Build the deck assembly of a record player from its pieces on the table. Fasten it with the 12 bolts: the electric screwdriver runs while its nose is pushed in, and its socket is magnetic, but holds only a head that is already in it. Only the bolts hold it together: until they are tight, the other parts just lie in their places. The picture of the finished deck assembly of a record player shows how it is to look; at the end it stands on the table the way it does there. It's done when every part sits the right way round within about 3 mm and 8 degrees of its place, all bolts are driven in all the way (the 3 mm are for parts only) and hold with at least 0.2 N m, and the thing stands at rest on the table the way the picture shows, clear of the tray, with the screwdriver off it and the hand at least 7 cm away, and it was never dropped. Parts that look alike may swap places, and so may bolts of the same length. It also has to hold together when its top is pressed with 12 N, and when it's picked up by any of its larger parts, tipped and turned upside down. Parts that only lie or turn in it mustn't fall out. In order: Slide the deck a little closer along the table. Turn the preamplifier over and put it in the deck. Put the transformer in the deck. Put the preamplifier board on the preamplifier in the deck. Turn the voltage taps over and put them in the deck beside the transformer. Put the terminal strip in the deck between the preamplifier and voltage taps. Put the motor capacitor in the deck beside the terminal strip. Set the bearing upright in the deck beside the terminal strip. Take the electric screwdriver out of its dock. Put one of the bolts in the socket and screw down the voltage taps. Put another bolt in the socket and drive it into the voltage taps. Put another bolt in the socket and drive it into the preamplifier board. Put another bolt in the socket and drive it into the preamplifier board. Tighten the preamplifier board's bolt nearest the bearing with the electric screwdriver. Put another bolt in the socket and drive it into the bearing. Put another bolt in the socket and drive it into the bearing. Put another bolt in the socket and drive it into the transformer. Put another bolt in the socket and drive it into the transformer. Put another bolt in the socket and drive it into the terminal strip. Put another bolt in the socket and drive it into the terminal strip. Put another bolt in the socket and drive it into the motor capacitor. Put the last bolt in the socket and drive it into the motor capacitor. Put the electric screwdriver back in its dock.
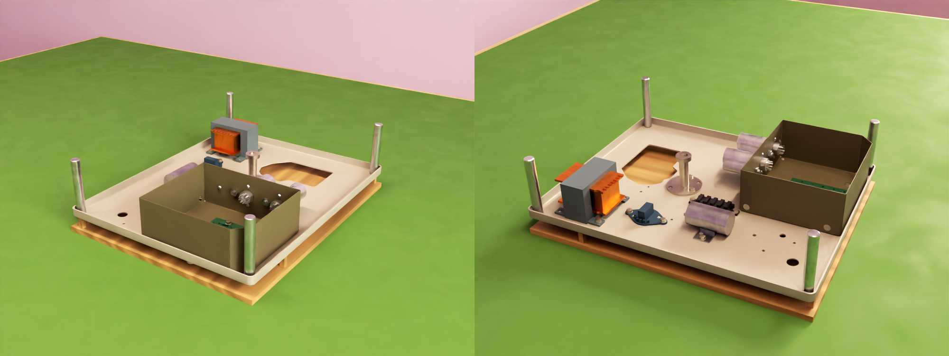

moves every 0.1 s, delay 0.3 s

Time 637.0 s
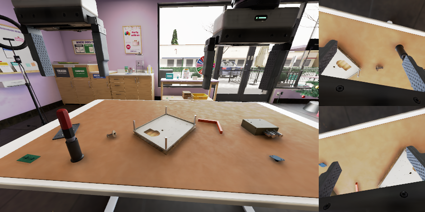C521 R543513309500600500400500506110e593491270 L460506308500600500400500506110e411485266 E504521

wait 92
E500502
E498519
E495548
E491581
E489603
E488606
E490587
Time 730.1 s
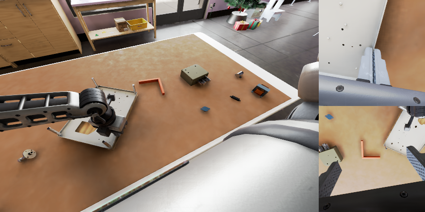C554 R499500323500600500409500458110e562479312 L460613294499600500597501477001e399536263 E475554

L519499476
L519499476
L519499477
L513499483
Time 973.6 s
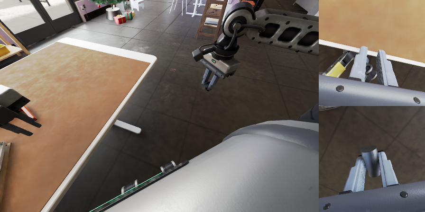C554 R551579332500600500455500589023e615529297 L407578284500600500534499594017e379512219 E475554

R480500507500495500500 L490500483500495500500 B496500498
R479500507500494500500 L491501481500494500500 B494500509
R479499506500495500500 L490501480500495500500 B488500520
R480500504501495500500e484499515 L491500480500495500500 B480499530
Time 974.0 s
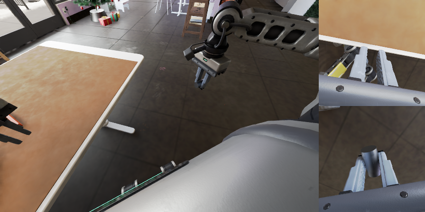C554 R542579335500600500448500586023e608530306 L403578277500600501527499596017e378514209 E475554

R480499503501495500500 L492499480500495500500 B473499541
R480500503500495500500 L493499481500495500500 B467498550
R480500502500495500500 L492500481500495500500 B461498559
R482499502500496500500 L493500483500496500500 B456498566
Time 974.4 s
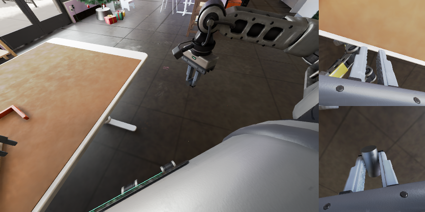C554 R534580337500600500443500582023e600531313 L399579269500600501520499598017e379519195 E475554

R484499501501496500500 L494500484500497500500 B453497572
R487500501501497500500 L495500487500497500500 B450496576
R490500501500498501500 L497499490500497500500 B448496579
R493500500500498501500 L498499492 B447496580
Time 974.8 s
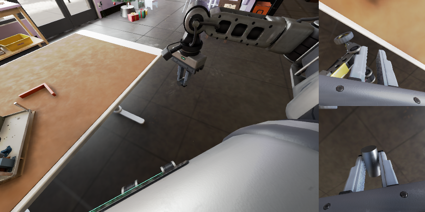C554 R525580339500600500437500577023e594532319 L396579261501600501513499599017e380524190 E475554

R494500500 L498500495499499501500 B448496580
L499500498 B449496579
R501500501 L501500501 B451497576
R504499500500501500500 L502500503500501500500 B454497571
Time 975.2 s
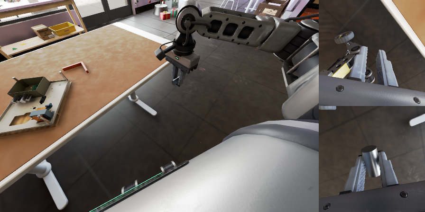C554 R522580339500600500434500576023e591533320 L395579258500600501510499599017e381526187 E475554

R508499499500502500500 L503500507 B458497564
R511500500500502500500 L504500511500502500500 B463498557
R514501499499503500500 L505500513500503500500 B468499549
R514501498499503500500 L505500514500504500500 B474499540
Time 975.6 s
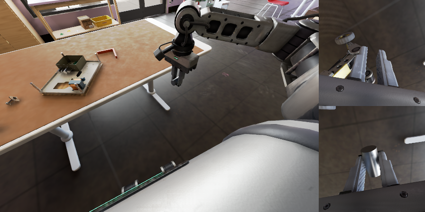C554 R523580339500600501435500576023e591533320 L395579259500600501511499599017e382525183 E475554

R517500498500504500500 L506500516500504500500 B481499529
R519500498500505500500 L508500519500505500500 B489500518
R520500498500505500500 L508500520500505500500 B496500508
R517500497500504500500 L506500517500504500500 B503500507
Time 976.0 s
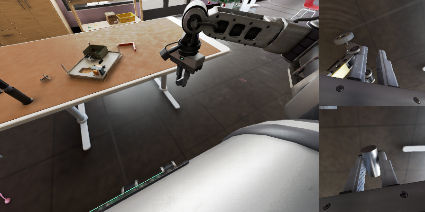C554 R528580338500600500438500579023e597532316 L397579264500600501516499599017e379521193 E475554

R510500498 L504500509 B509500514
R498500501499500500500 L499500499 B515501525
R487500503499497499500 L495501489500497499500 B521501536
R482500504500496499500 L493501484500495500500 B527501547
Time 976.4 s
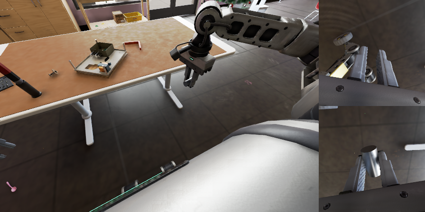C554 R536580337499600500444499583023e603531311 L400579271500600501521499598017e377518202 E475554

R482500505501495500500 L493501483500495500500 B532501556
R483500505501496500500 L494500485500496500500 B536502563
R485500503500496500500 L495500486499497500500 B540503569
R487500502500496500500 L496500488499497500500 B544503574
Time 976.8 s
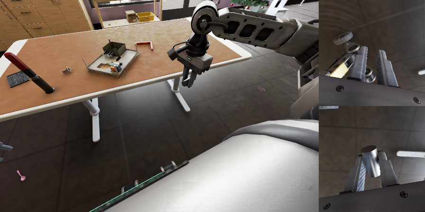C554 R530580338500600500439500580023e598532316 L398579265500600501516499599017e378521195 E475554

R489500502500497500500 L497500489500497500500 B546503578
R491500502500498500500 L498500492500497500500 B547503580
R494499501 L498500494 B547504581
R496499500 L498500496 B547504581
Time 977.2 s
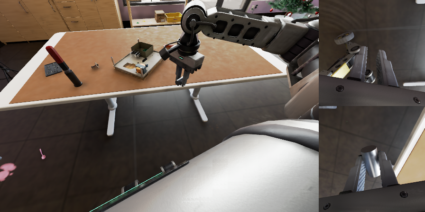C554 R525580339500600500436500577023e589533324 L396579260500600501512499599017e380524187 E475554

B546504579
R501500500 L501500501 B544503575
R505500499 L502500505500501500500 B540503569
R508500498500502501500 L502500507500502500500 B537502563
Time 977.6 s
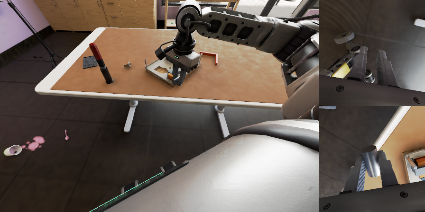C554 R523580340500600500435500576023e587533325 L396579258500600501510499599017e380526186 E475554

R510499498500503501500 L502500508500502500500 B532502556
R512500498500503500500 L503500511500503500500 B528501548
R514500497500503500500 L505500513500504500500 B522501538
R516499496500504500500 L506500515500504500500 B516500527
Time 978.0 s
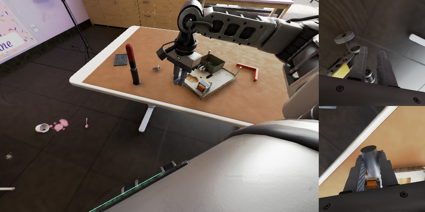C554 R525580339500600500436500577023e592533321 L396579260500600501512499599017e380524189 E475554

R518499495500505500500 L507500516500504500500 B509500517
R519500495500505500500 L507499517500505500500 B504500506
R520500495500505500500 L508499518500505500500e498487522 B504500495
R520500495500505500500 L508500519500505500500 B509500483
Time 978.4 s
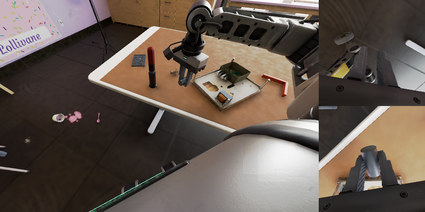C554 R531580338500600500440500580023e600532314 L398579266500600500517499599017e378520197 E475554

R520500495500505500500 L509500520500505500500 B516499473
R519501495500505500500 L509501520500505500500 B523499463
R519500494500505500500 L509500518500505500500 B528499453
R517500494499505500500 L508500517501505500500 B533499444
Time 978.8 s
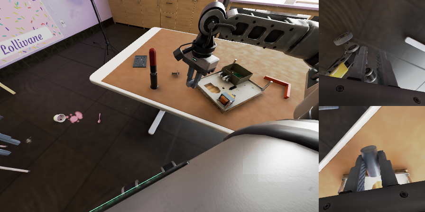C554 R539580336500600500446500584023e607531308 L402579274500600500524500597017e377516211 E475554

R516500494499504500500 L507500515501504500500 B537498437
R514500495500503499500 L507500514500504500500 B541497430
R513500495500503499500 L507500512500504500500 B544497425
R511500496500503500500 L506500510500503500500 B546497422
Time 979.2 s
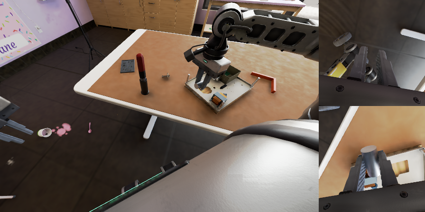C554 R548580333500600500453500588023e613530301 L406579282500600501532499595017e378514216 E475554

R507500496500502500500 L504500507500502500500 B547496420
R505500498500502500500 L503500505 B547496419
R504500499 L502500503 B547496419
R501500499 B545497422
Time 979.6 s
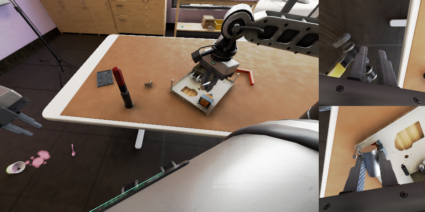C554 R552580331500600500457500590023e617528295 L408580286501600500536499593017e378513228 E475554

R498500500500499500500 L499500498 B543497426
R495500502 L497499495500499500500 B540497431
R494500504500498500500 L496499493500498500500 B536498438
R491500505500497500500 L495500491500497500500 B531499446
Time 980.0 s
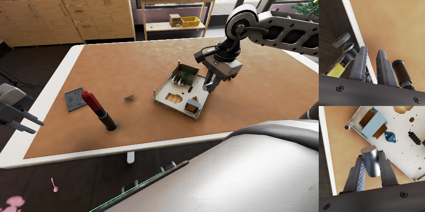C554 R553580330500600500458500591023e617528295 L409580287501600500537499593017e378512227 E475554

R488499504500497500500 L494500488501497500500 B526499454
R487499505500496500500 L493500486501497500500 B521499464
R486499506500496500500 L493500486500496500500 B515499474
R483500506501496500500 L492500484500495500500 B509500485
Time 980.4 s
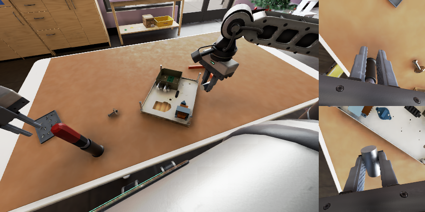C554 R550580332500600500455500589023e614529299 L407579284501600500534500594017e378514220 E475554

R481500505501495500500 L491500482500495500500
R482499504500495500500 L492500482500496500500
R487499504500497500500 L494500487500497500500
R493500502500498500500 L497500493500498501500
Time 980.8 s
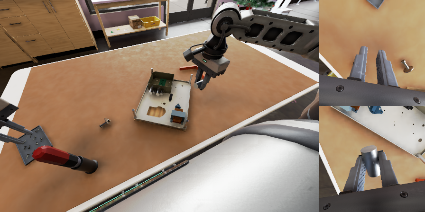C554 R543580334500600500449500586023e608531306 L403579278501600501528499596017e377516209 E475554

R497500501
hold
hold
hold
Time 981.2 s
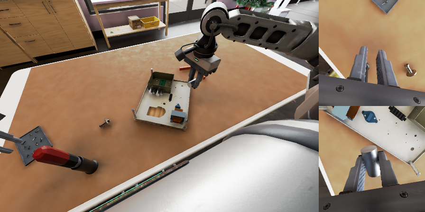C554 R538580336500600500445500584023e605532310 L401580273500600501524499597017e377518205 E475554

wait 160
R500500500500502500500 L501501501500502500506
R499504503500513500500 L508505507500512501500
R497509505500526500500 L516511515499525503510
R495514507500538500500 L524517522499538505500
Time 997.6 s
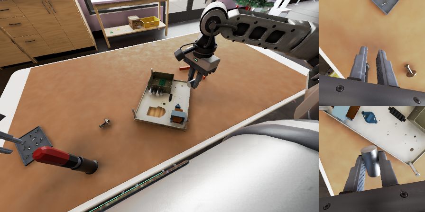C554 R538580336500600500446500584023e605532310 L401580273500600501524499597017e377518205 E475554

R493517508500546500500 L529520527499546505509
R492518509501550500500 L533520528499549505500e508494552
R492517509501551500500 L535520529499549505510
R492517508501552501500 L535520528499550506500
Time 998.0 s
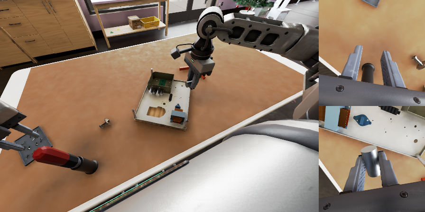C554 R537585338500600500486500599023e603534311 L409585280495600501562502578041e378516220 E475554

R493517508500552501500 L533520527500550505509e518502545
R493516508500551501500 L534520527500550505500
R494516508500551500500e493506505 L535521528499550505509
R495516508500552500500 L536522529499549505500
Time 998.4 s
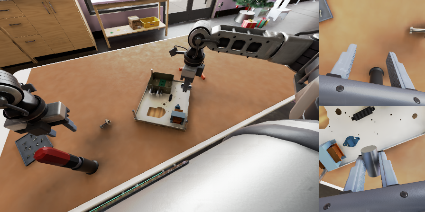C554 R533593342500600500558500582023e599538314 L424594292489599504598510516060e385516242 E475554

R495517508501551500500 L533521528499547505505
R495519507501544500500 L527517523500540504500
R495520506500535500500 L520512518500530503500e517504519
R497520503500521500500 L510506510500516502500
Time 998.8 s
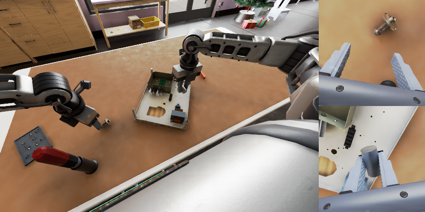C554 R531599345500600500598500520023e596540316 L439603304487598512583517447074e395519259 E475554

R500520501500508500500
R500513500
R500505500500500500500
L500500500
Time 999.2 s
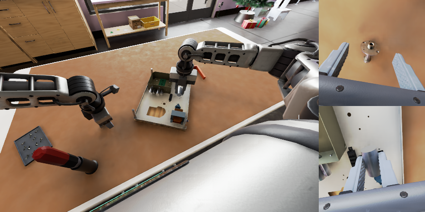C554 R529608347500600501597500477023e594544316 L446607310488598516558520421074e400520265 E475554

hold
hold
hold
hold
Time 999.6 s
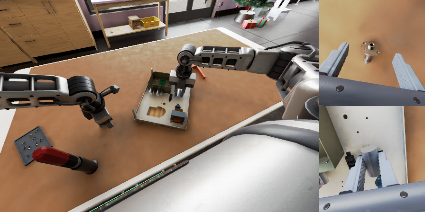C554 R529610347500600500597500477023e594545316 L446607310488598516558520421074e400520264 E475554

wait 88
R499503500
R498507501499501499500
R498507501
R499504501
R500503500
R500503501
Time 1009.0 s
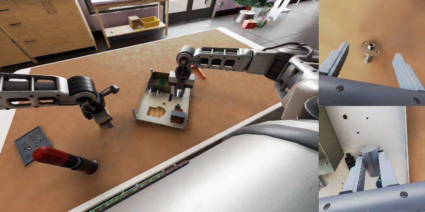C554 R529612347501600499597499476023e592546317 L446607310488598516558520421074e400520264 E475554

hold
R500502502
hold
hold
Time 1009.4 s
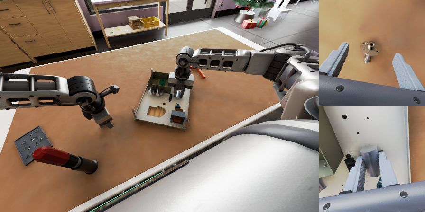C554 R529613348501600499597499476023e592546317 L446607310488598516558520421074e400520265 E475554

hold
L500501501500500500485
L498506500
L496513500501500500495
L495516500
L496515501
L497514502
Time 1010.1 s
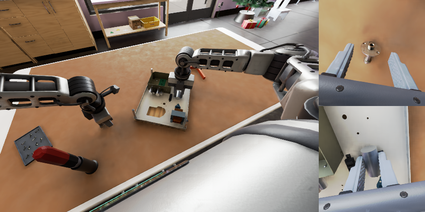C554 R529613347501600499597499476023e592546317 L445609310488598516558520421056e400522265 E475554

L498513502500500500495
L499510502
L500506502
L500503502
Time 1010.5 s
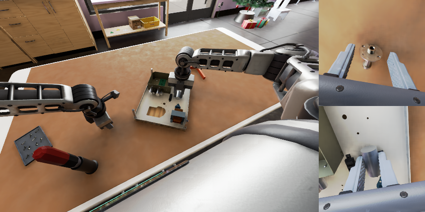C554 R529613347501600499597499476023e592546317 L443615311488598517558521421051e400526265 E475554

hold
hold
L500500500500500500475
hold
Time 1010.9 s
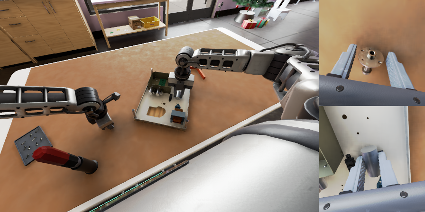C554 R529613347501600499597499476023e592546317 L443618311488598517558521421051e400527265 E475554

hold
hold
hold
hold
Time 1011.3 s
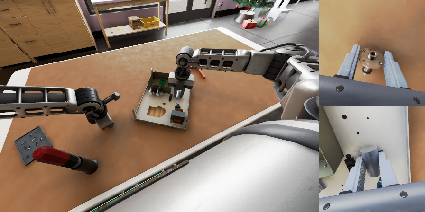C554 R529613347501600499597499476023e592546317 L443617311488598517558521421039e400527265 E475554

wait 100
R500502501501500500514
R500502501501500500510
R500502501
R500494501 L500494501500499500500
R500483500 L501484500500497498500
R500473500500499501500 L506474500498491493500
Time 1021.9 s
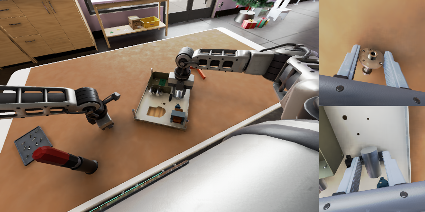C554 R529614348501600500597499476033e592546317 L443617311488598517558521421039e400527265 E475554

R500469499501498501503 L512469500496483486500
R497464499505493504500 L517465502496476480500
R494457497510487507503 L520463503495470475500e486494484
R491453495513481510500 L521461504494467473500
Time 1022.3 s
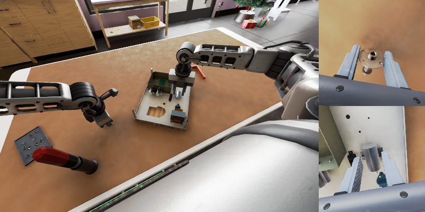C554 R529606348500600500597500477033e594543317 L445610311493599514567515427039e398523262 E475554

R489453494515478511504 L521460505494466472500
R486456490517475513500 L520461505494467472500
R482455485519473515504 L520460505494467472500
R480457481520472515500 L521460505494467473500
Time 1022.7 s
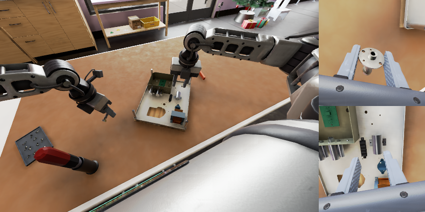C554 R525586346485597517599514504043e601537312 L455593313529595511592476470039e391523255 E475554

R479458480520471515504 L522460507494466473500
R479460479520471516500 L521460508494466472500e491495483
R479461478520471516503 L519459507494467472500
R481465479519473515500 L516462506495470475500
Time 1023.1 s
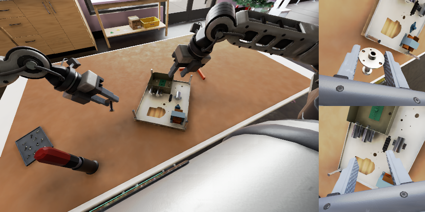C554 R518570340459586531586526543051e611531303 L462578315553582522582444511039e386524247 E475554

R484470481516477512500e510496483 L513468506496474479500e498482490
R486473483514480511500 L510472506496477481500
R486475484512482510500 L509474506496479483500
R488477486510485508500 L509477504496481484500e502490499
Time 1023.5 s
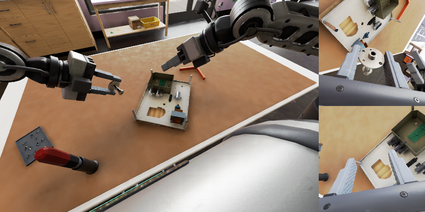C554 R509552330428563529552522583054e617527294 L471559318566559547536421549039e384518242 E475554

R489479488509487507505 L509480503496482485500e498513502
R489478488508488507500 L507480504496482485500e497530505
R487478488508488507497 L505478505497481485500e499536507
R485480487508488506500e493504512 L504479505497482485500e502537510
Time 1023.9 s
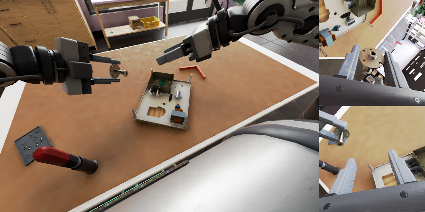C554 R504542324415549520529512595059e618526292 L475549319562547562502419559039e384514241 E475554

R480485489507490505500 L502485503498488489500
R475492492505494504500
R475503496502497502500 L500501500500499499500
R478507500e482505522
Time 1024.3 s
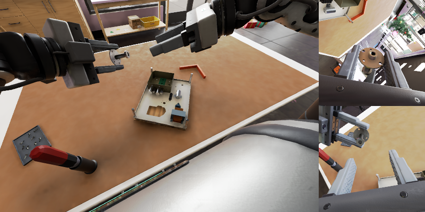C554 R498533319409541511514504599056e615527296 L476540321555539574474424559039e384526244 E475554

R486506500 Le500502501
Re496500505
hold
hold
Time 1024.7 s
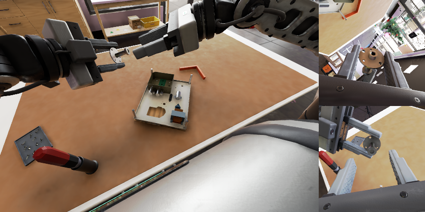C554 R488535318408538508509501600056e608531306 L476541321554538575471424559039e385529244 E475554

hold
hold
hold
hold
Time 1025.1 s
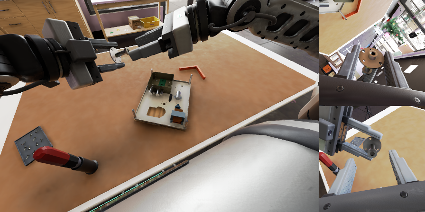C554 R488535318408538509510501600056e608530306 L476541321554538575471425559039e385528244 E475554

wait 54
R500500500500500500483
R497501502
R492504503500499500486
R488506503
R488506502
R491504502
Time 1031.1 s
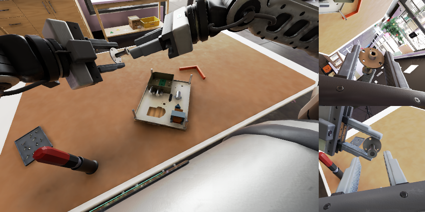C554 R486535318408538508509501600031e607531307 L476541321554538575471425559039e385528244 E475554

R494503501
hold
R499501500500500500503
R500500500500500500476
